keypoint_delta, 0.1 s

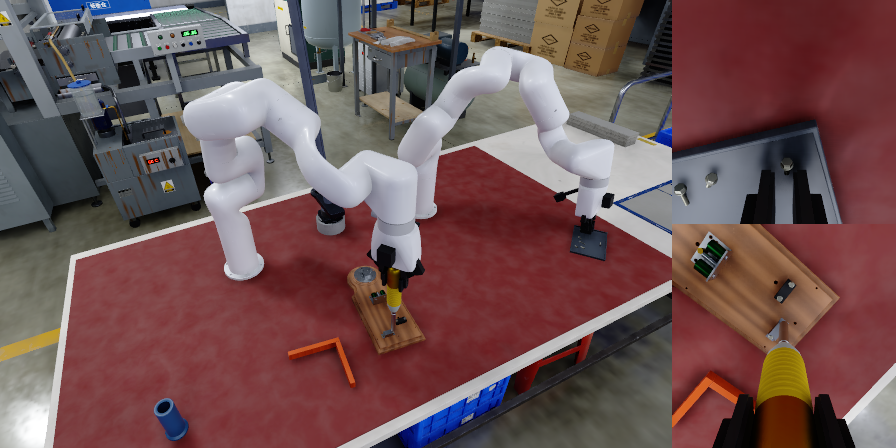R 95 643 647, 1 100 0, 85 -1 -53, 34. L 768 824 1031, 12 98 -14, 72 1 69, 10. Camera 858, -3 60 80, 100 6 0

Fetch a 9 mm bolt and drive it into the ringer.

R501500501510500492489500506 L500500500
